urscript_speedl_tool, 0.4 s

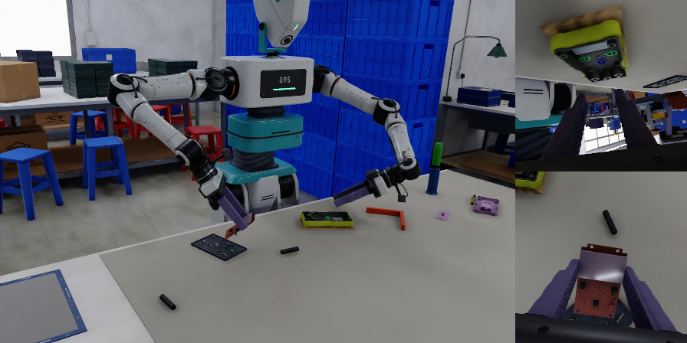R -30 545 1215, 60 80 -1, -2 0 -100, 61. L 288 550 1416, -87 49 9, -10 1 -99, 40. Base. Camera 1401, 1 31 95, 100 -3 0

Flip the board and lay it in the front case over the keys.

speedl(in_tool([0.205, -0.105, 0.112, 0.38, 0.75, -0.34]), a=5) # right
rq_move(140) # right
speedl(in_tool([-0.005, 0.017, -0.053, -0.92, -0.75, -0.33]), a=5) # left
rq_move(176) # left
set_base([0.000, 0.000, 0.000])
